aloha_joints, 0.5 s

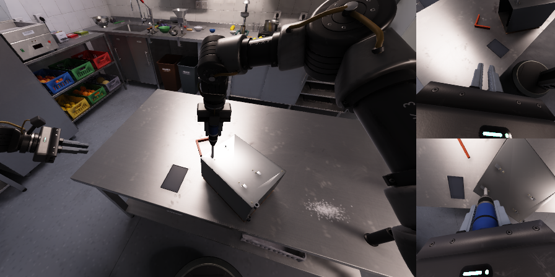R joints 112 -2 -117 80 -67 26 -8, 559 -22 1106, 1 0 -100, 0 -100 0, 37. L joints 96 82 -106 96 -42 32 -140, 506 457 1078, 36 -65 -67, -93 -33 -19, 12. Torso joints 835. Base. Camera 129 0 1531, 68 0 -73, -1 -100 0
[1.669, 1.423, -1.845, 1.673, -0.738, 0.563, -2.439, 0.11, 1.961, -0.035, -2.036, 1.389, -1.164, 0.460, -0.143, 0.33, 0.835, 0.000, 0.000, 0.000]

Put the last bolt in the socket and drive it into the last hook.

[1.670, 1.420, -1.845, 1.671, -0.741, 0.564, -2.438, 0.11, 1.954, -0.037, -2.039, 1.386, -1.162, 0.457, -0.144, 0.00, 0.835, 0.000, 0.000, 0.000]
